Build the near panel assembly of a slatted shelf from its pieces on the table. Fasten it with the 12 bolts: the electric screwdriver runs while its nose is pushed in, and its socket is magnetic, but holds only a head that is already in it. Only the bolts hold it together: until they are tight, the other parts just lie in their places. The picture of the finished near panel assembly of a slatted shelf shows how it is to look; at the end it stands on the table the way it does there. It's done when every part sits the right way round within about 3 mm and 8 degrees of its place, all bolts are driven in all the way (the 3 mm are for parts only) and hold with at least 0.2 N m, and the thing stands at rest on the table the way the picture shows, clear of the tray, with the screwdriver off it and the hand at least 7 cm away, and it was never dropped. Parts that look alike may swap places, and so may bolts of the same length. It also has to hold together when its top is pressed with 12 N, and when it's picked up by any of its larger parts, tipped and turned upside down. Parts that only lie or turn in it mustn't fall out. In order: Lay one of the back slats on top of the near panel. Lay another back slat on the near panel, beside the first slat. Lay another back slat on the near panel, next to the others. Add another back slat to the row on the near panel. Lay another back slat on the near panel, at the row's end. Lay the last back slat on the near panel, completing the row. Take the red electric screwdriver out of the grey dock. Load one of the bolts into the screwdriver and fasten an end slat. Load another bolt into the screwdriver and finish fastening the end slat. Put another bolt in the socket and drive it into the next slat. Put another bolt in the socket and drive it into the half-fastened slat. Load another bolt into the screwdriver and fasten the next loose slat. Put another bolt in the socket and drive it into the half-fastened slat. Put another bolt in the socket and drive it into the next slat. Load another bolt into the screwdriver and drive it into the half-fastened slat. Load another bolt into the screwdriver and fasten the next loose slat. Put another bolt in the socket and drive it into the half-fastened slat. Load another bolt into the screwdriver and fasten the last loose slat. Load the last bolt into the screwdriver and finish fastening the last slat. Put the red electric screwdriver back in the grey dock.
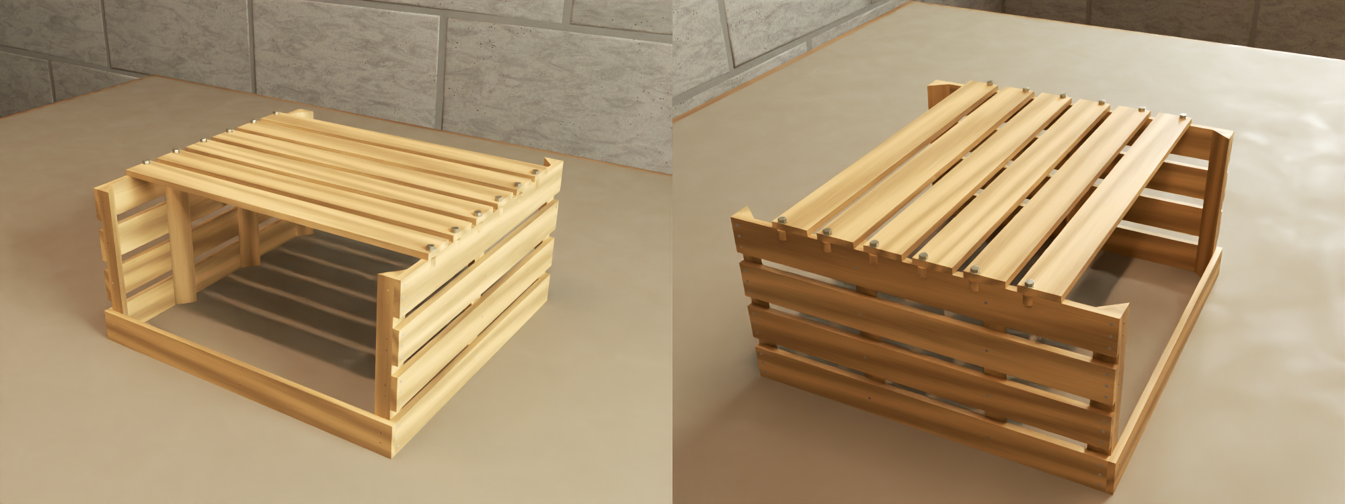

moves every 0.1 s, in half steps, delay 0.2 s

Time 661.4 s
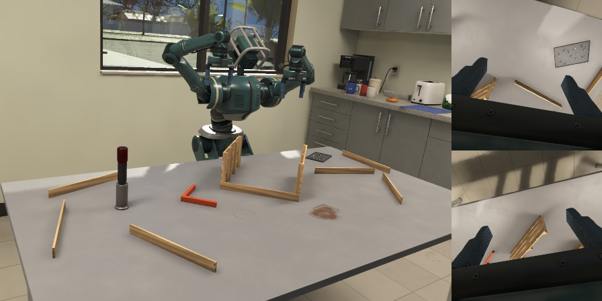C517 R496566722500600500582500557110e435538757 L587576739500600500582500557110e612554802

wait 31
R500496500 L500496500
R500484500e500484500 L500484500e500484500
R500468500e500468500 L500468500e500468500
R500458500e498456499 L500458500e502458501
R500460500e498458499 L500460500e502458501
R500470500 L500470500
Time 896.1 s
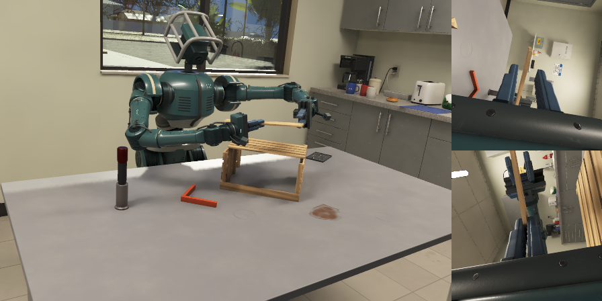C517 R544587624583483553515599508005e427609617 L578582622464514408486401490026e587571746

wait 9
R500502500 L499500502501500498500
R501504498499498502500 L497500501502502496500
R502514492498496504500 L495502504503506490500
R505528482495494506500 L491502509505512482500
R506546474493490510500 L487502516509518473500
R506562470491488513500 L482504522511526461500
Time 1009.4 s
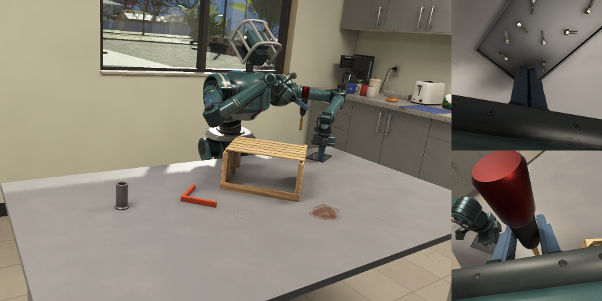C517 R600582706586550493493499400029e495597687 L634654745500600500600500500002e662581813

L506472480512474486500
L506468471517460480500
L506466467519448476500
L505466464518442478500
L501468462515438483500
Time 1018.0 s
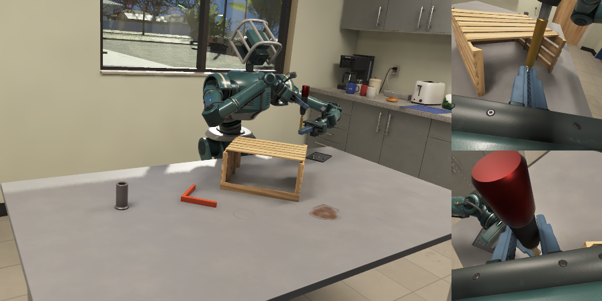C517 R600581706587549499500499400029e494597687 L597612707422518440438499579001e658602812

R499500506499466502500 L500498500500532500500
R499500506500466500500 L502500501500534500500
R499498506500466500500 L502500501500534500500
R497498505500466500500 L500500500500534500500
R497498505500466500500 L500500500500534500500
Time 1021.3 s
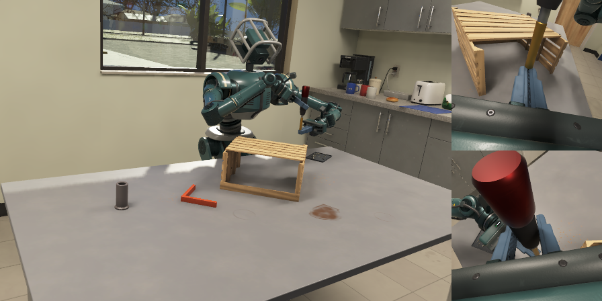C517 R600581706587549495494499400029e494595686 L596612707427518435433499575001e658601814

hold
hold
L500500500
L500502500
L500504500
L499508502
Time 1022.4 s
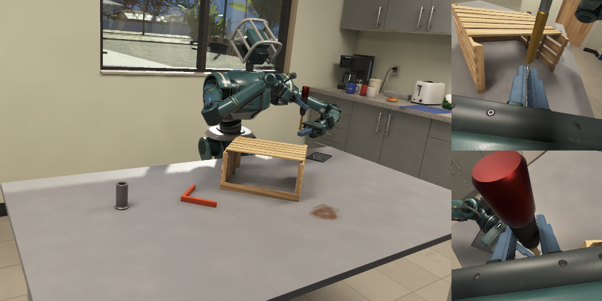C517 R600582706587549494494498400029e494595686 L596615707427518435433499575004e658603815

hold
hold
hold
hold
hold
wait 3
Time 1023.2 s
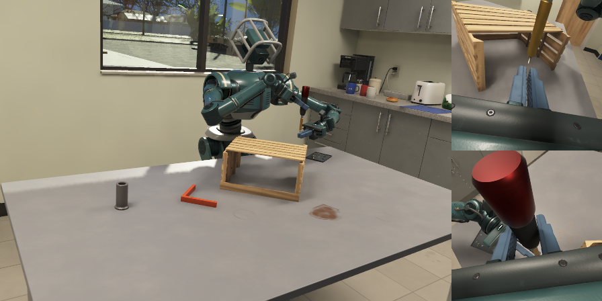C517 R600582706587549494494498400029e494595686 L597616707427518435433499575004e657604815

hold
hold
hold
hold
hold
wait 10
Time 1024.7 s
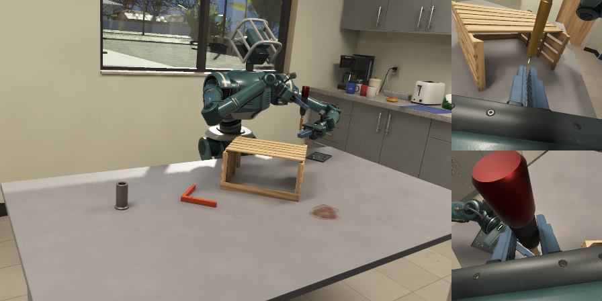C517 R600582706587549494494498400029e494595686 L597616707427518435433499575004e657604815

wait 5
R500498500
R500496500500502500500
R500486496
R499476488500504500500
R498466477500506500500
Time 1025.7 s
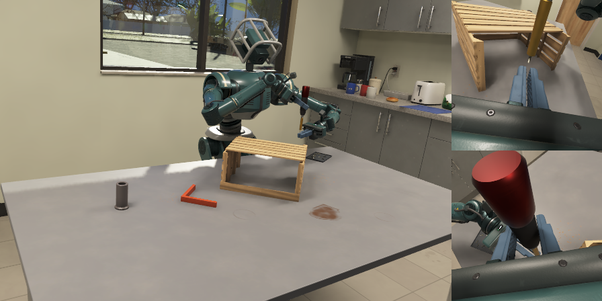C517 R600580706587549494493498400029e494594686 L597616707427518435433499575004e657604815

R498462468500510500500
R494460454500512500500
R490462441500514500500
R489468434500516500500
R490474432498516499500
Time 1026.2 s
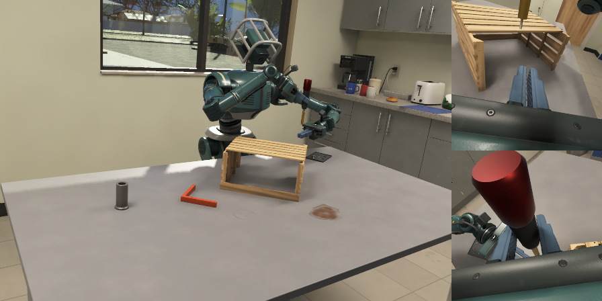C517 R599571695586550486484499401029e494588685 L597616707427518435433499575004e657604815

R490482427497516501500
R491490421499516502500
R492498419500514500500
R491506421498514499500
R491516426498516499500
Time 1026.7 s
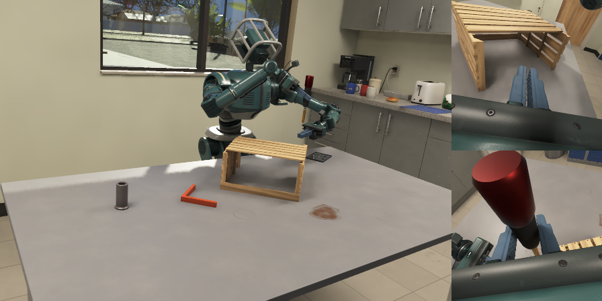C517 R597567675582550473471498404029e492586685 L597616707427518435433499575004e657604815

R492524428500516500500
R492532436499516502500
R493538443499514502500
R495534457500512500500
R493528470500510500500
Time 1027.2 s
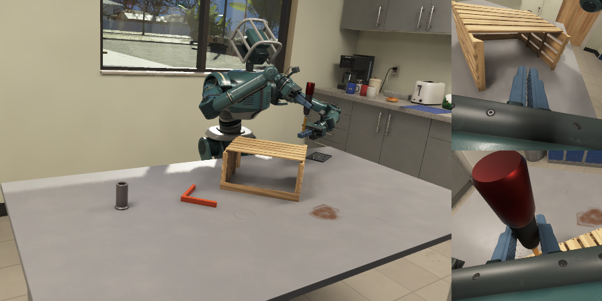C517 R595575657577550462457497410029e490589685 L597616707427518435433499575004e657604815

R495516484
R496506494
hold
hold
hold
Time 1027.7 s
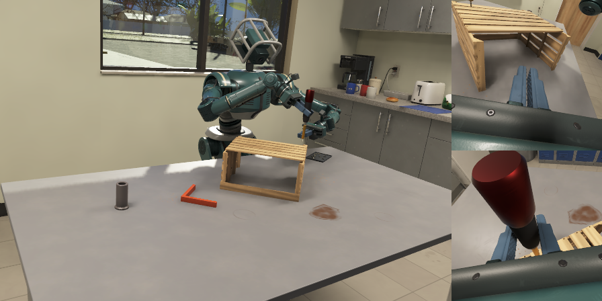C517 R594579652576551459454497412029e489590685 L597616707427518435433499575004e657604815

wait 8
R501500503 L498498499
R504504505 L498498495
R512510511 L499496484e501492485
R522520523 L501490471500498500500
R526526529 L503484459500496500500
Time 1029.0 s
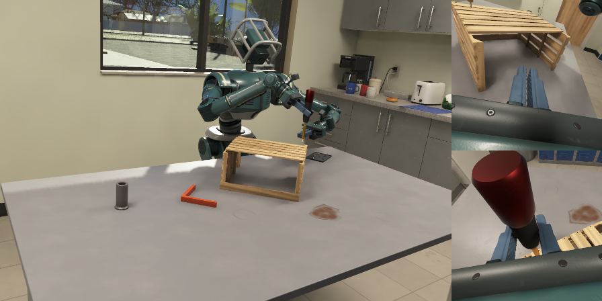C517 R595580653576551458453497412029e490591686 L596616706427518435433499575004e657603813

R523524525 L505478446501494498500
R517518515 L506474436501494498500
R509514509 L503474432501494498500
R504510505 L503478432
R501504503 L503484432501494498500
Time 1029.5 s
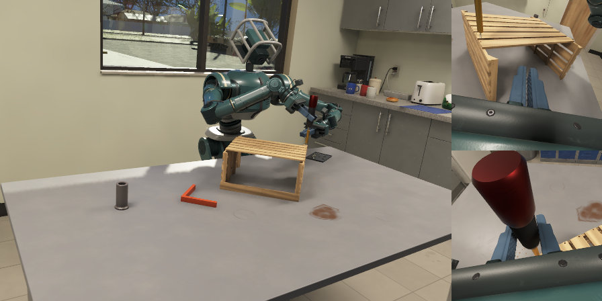C517 R600586658576551458453497412029e493594686 L597611692429519432431499572004e655600800

R499502502 L503494437501494498500
R499504502 L501508445501494498500
L502520456
R500506500 L502522470500496500500
L502518483
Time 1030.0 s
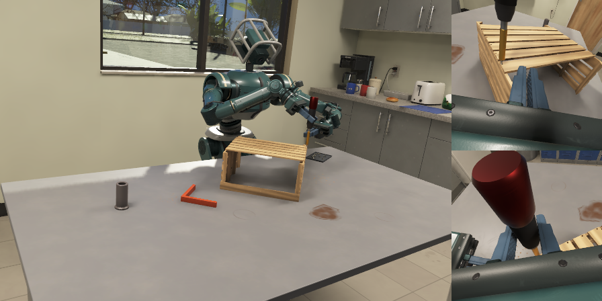C517 R600587659576550458454497411029e493595686 L598609676432521429428499569004e649599787

L501510494
L501506498
hold
hold
hold
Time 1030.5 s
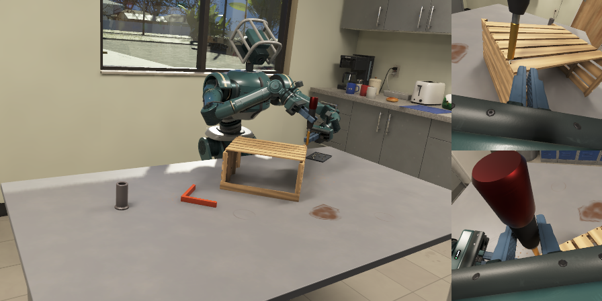C517 R600587659576550458454497411029e493595686 L598613673433521428427499568004e648601786

hold
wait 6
R500502500
hold
R498502499
hold
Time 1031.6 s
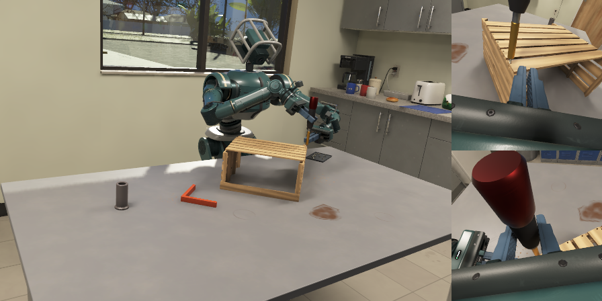C517 R600588659576551459454497412029e493595686 L598613673433521428427499568004e648601786

R496494500
hold
R500500500
hold
R502502501
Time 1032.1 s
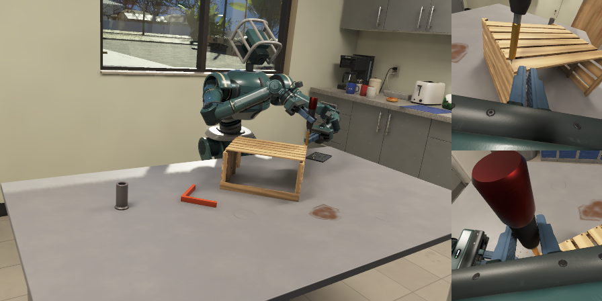C517 R600587659576550459454497411029e493595686 L598613673433521428427499568004e648601786

hold
R500500500
hold
R500498500
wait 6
R500498500
hold
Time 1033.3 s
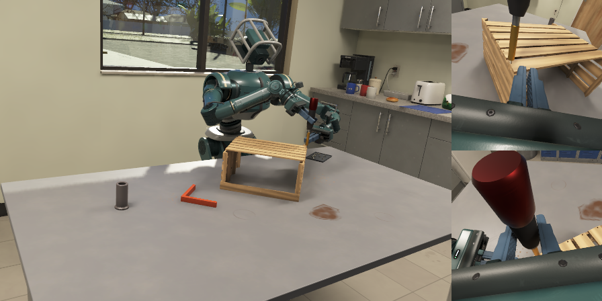C517 R600588659576551459454497411029e493595686 L598613673433521428427499568004e648601786

hold
R500500500
hold
R500502500
R500502500
R500502500498500499500
R498502499
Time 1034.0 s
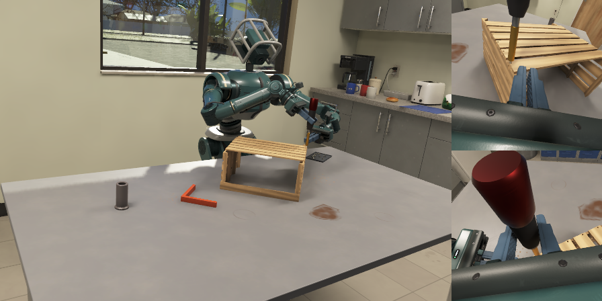C517 R600588659576551459454497411029e493595686 L598613673433521428427499568004e648601786

R498504499
R499506497
R501508498
hold
R499508497
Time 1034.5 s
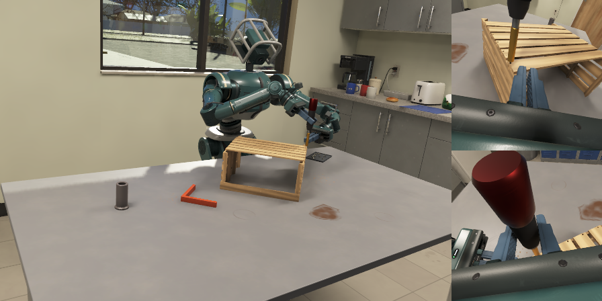C517 R600588659576550459454497411029e492596686 L598613673433521428427499568004e648601786

hold
hold
R501508498
R501510498
hold
hold
R501510498
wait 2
R501512498
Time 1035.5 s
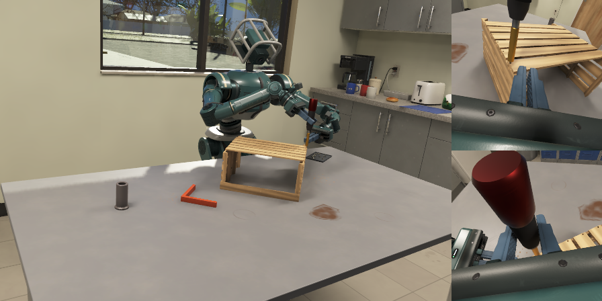C517 R600589659576550458454497411029e492596687 L598613673433521428427499568004e648601786

hold
hold
hold
R500510500
hold
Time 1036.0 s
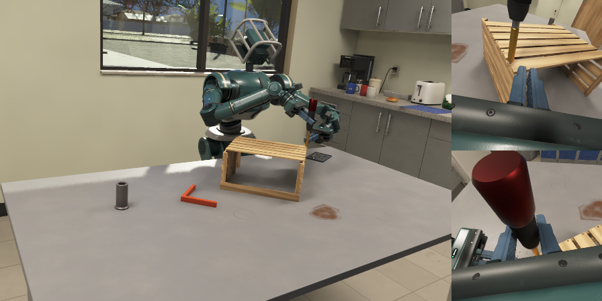C517 R600589659576550458454497411029e492596687 L598613673433521428427499568004e648601786

hold
R501512498
hold
R500512496
hold
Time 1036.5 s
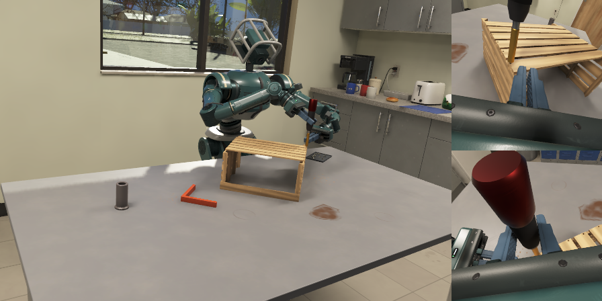C517 R600589659576549458454497411029e492596687 L598613673433521428427499568004e648601786

hold
hold
hold
R499512497
hold
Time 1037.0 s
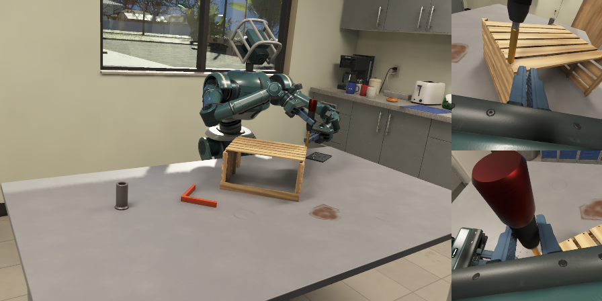C517 R600589659576550459454497411029e492596687 L598613673433521428427499568004e648601786

hold
hold
R499512497
hold
hold
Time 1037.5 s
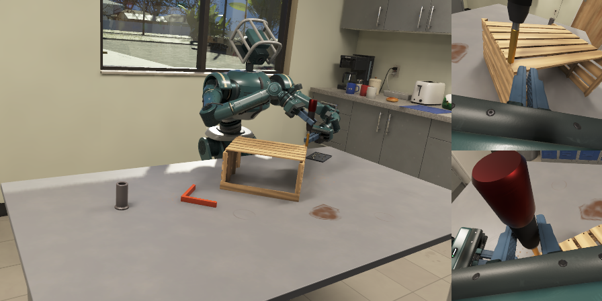C517 R600589659576549458454497411029e492597687 L598613673433521428427499568004e648601786

hold
hold
R502512496
hold
hold
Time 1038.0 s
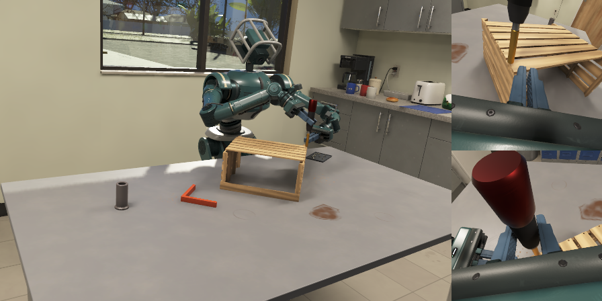C517 R600590659576550458454497411029e492597687 L598613673433521428427499568004e648601786

L501504498
R501510498 L501506498
L501508498
L501510498
L501510498
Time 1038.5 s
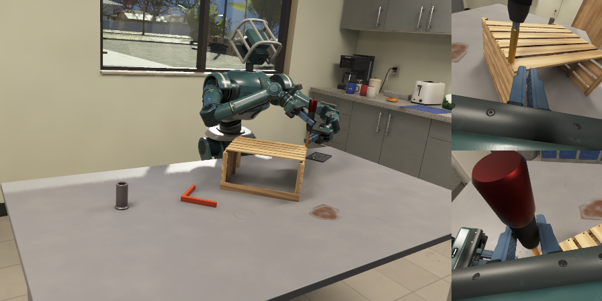C517 R600590659576550458454497411029e492597687 L598614673433521428427499568004e647601786

L501508498
R501512498 L500506500
L500506500
hold
L501504498
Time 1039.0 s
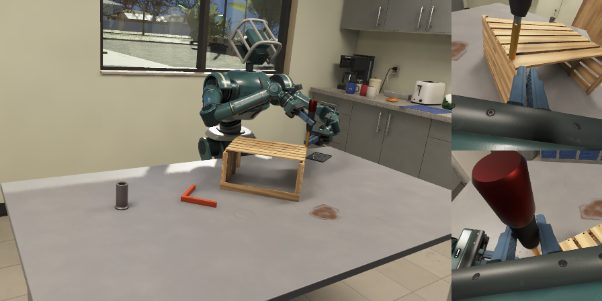C517 R600590659576550458454497411029e492597687 L598615673433521428427499568004e647603786

L500506500
L500506500
L501506498
hold
R499512497
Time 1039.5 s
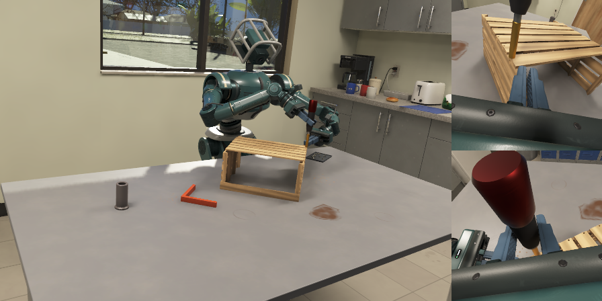C517 R600590659576550458454497411029e492597687 L598616673433520428427499568004e647603786

L500506500
hold
hold
hold
hold
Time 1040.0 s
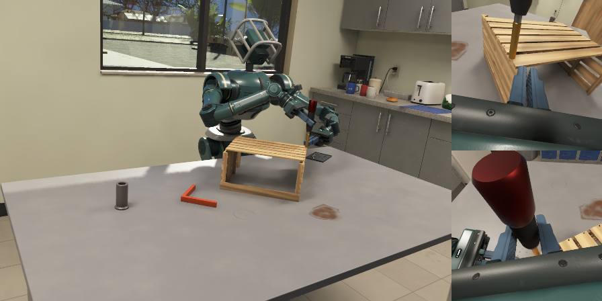C517 R600590659577549459454497411029e491597687 L598616672433520428427499568004e647603786

hold
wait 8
R502510496 L501508498
R502508496
R504506497
R503504499
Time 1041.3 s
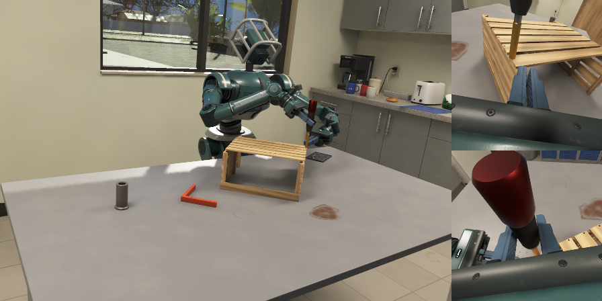C517 R600590659576550458454497411029e492597687 L598616672433520428427499568004e646603785

R503500499499494502500
R503498499500488500500
R504496497500490500500
R501490498 L500508500
R501480498498498499500 L500508500
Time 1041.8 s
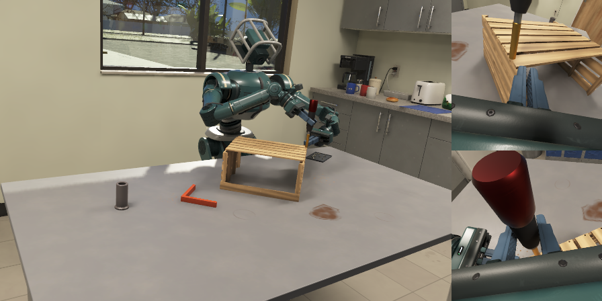C517 R600590659578551463459497409029e492596686 L598616672433520428427499568004e646603785

R500472500
R501480503
R502486501
hold
R500498500
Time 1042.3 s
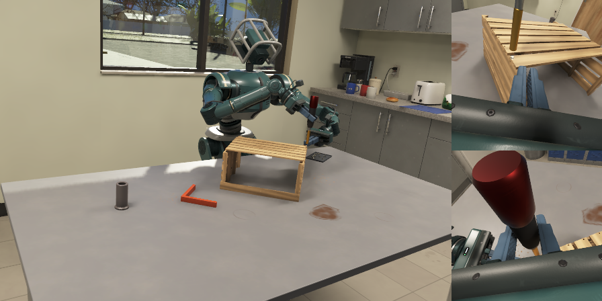C517 R601585659578550464460497409029e493594686 L598616672433520428427499568004e646603785

hold
hold
hold
hold
hold
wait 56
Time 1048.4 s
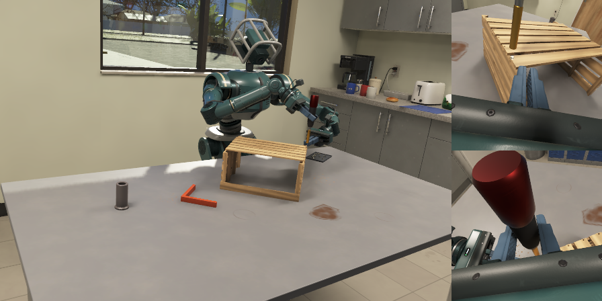C517 R601585659578550464460497409029e493594686 L598616672433520428427499568004e646603785

hold
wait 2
L502504501
L502498501
L500486500
L498470504499498502504
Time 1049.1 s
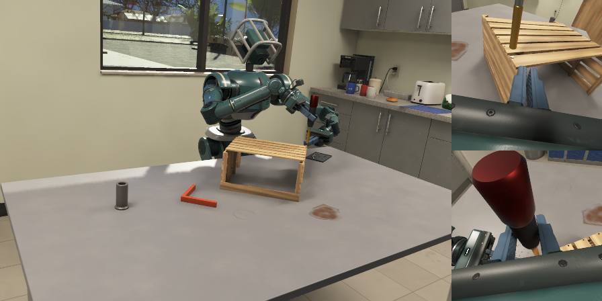C517 R601585659578550464460497409029e493594686 L598616672433520428427499568004e647603785

L499452511497496510500
L505440516496492516500
R499494502 L514426516494484526500
R497488505 L524420514493476537500
R498474513 L540430509496468543500
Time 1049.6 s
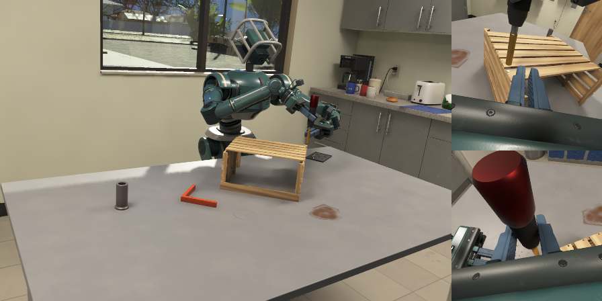C517 R601585659578550464460497409029e493594686 L599602675437510423423492563007e650600790

R499462520 L554444505501462546500
R501452538 L563464505506458546500
R500452556500496500500 L566484507513456545500
R500458579500492500500 L565506509519458541500e521448524
R498468593500486500500 L563522512524460537500
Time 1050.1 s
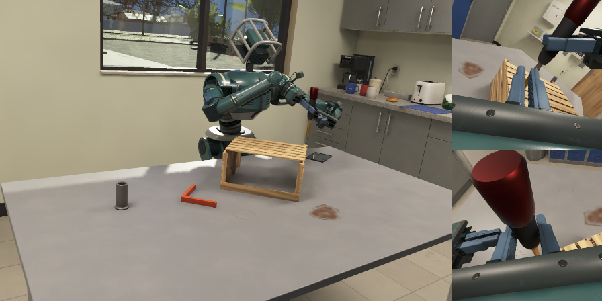C517 R601575667579550464461497408029e495589685 L613590677467493406416457532007e656596799

R500484597501480498500 L564544519531460536500
R500500592501478498500 L563558526538460535500
R498518593503476499500 L553574536543464531500
R497530590503474499500 L541584548546468528500
R499538576501476498500 L529588557550472525500
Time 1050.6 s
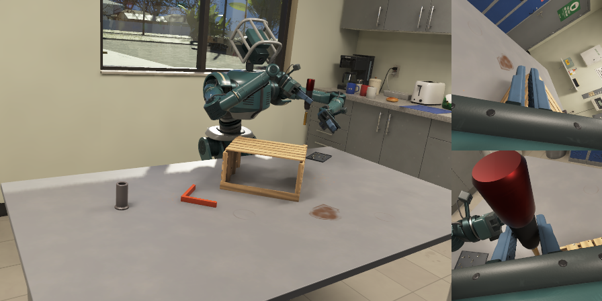C517 R600573692584550479477498403029e496589685 L629602683502518402432428486007e660581804

R502538557501480498500 L517584563551476524500
R501530538502488501500 L508578569548480520500
R500520522502492501500 L499574576547484517500
R500512509500496500500 L491572583550488516500
L485570587551490515500
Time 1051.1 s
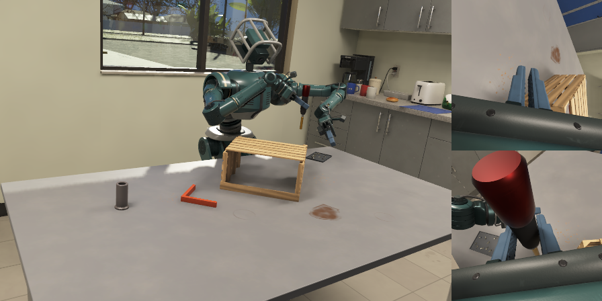C517 R600581706587549492492499400029e495595687 L634624701514560421454433442007e660571808

L482562592552494513500
L479552595553498511500
L476544596551500510500
L473538596549502509500
L476532596549504509500e496488503
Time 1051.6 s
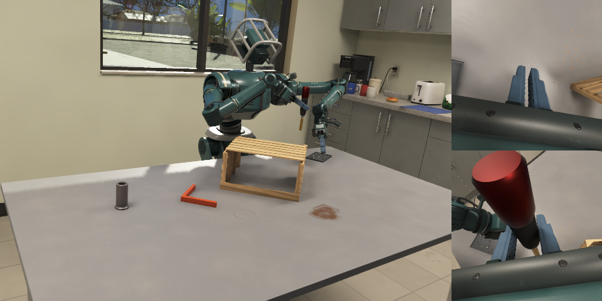C517 R600582706587549493493499400029e495596687 L629639726509590458464463414007e660566810

Re496496498 L481522591546506507500
L482514583539506507500
R499496502 L486508571533506506500
L491506549522504505500
L495500522513502502500
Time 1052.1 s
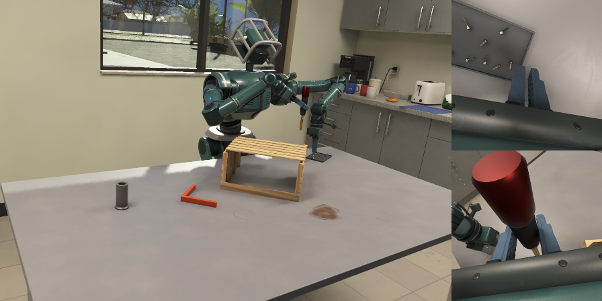C517 R600582706587549493493499400029e494595686 L624645749501600495461496408007e660563811

L498498508
hold
hold
hold
hold
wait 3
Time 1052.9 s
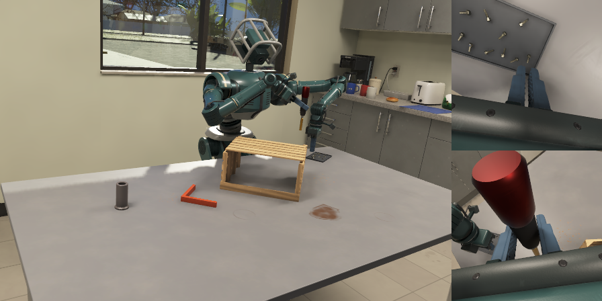C517 R600582706587549493492499400029e494595686 L623645752501600500461500408007e660563811

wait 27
L500506500
L500512500
L497522501
L498528499
L498528499500498500500
L497524501
L498518499
